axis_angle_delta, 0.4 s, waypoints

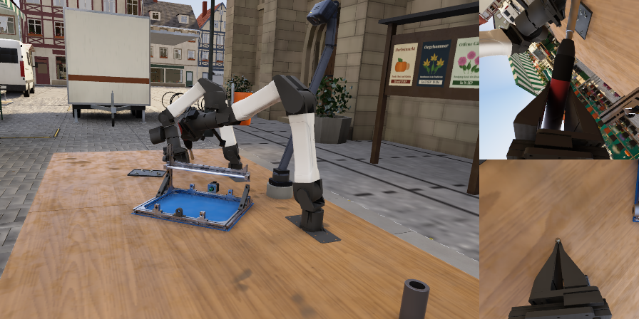R 260 -343 36, -10 44 -89, 48 80 35, 2. L 319 -181 207, 55 -80 -24, 54 56 -63, 31. Camera 655 1112 408, -39 -90 -21, -92 39 5

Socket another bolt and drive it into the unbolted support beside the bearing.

right position: -1.4 2.5 0.7; rotation: 0.29 0.36 -0.89 26.2; gripper: 0.0
left position: 0.0 0.0 0.0; rotation: -0.52 -0.56 0.65 0.1; gripper: 2.1
